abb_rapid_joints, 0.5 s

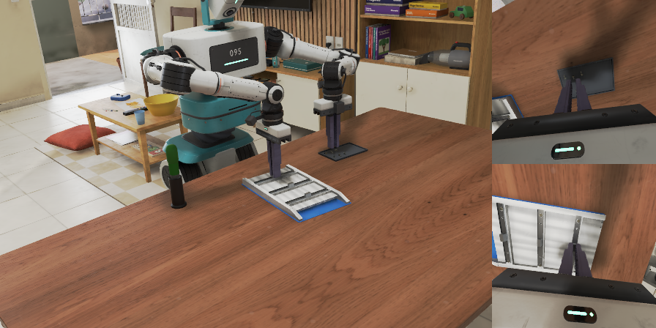R joints 98 24 -111 108 -88 71 2, 394 -72 38, 0 0 -100, -99 16 0, 7. L joints 55 54 -63 123 72 -98 50, 370 227 40, 0 0 -100, 21 98 0, 11. Torso joints 299. Base. Camera 1553 -1096 722, -73 57 -39, 64 77 -7
T_ROB_R: MoveAbsJ [97.7,24.0,-111.2,108.1,-88.4,70.7,1.9], vmax, fine, tool0;
T_ROB_R: g_MoveTo 6.6;
T_ROB_L: MoveAbsJ [55.3,54.3,-63.0,122.8,72.4,-98.4,50.1], vmax, fine, tool0;
T_ROB_L: g_MoveTo 10.9;
Set_torso [299.1];
Set_base [0.0,0.0,0.0];

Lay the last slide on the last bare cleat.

T_ROB_R: MoveAbsJ [97.7,24.5,-111.6,108.9,-89.3,70.4,2.5], vmax, fine, tool0;
T_ROB_R: g_MoveTo 0.0;
T_ROB_L: MoveAbsJ [55.4,54.3,-63.0,122.8,72.4,-98.4,50.1], vmax, fine, tool0;
Set_base [0.0,0.1,0.0];
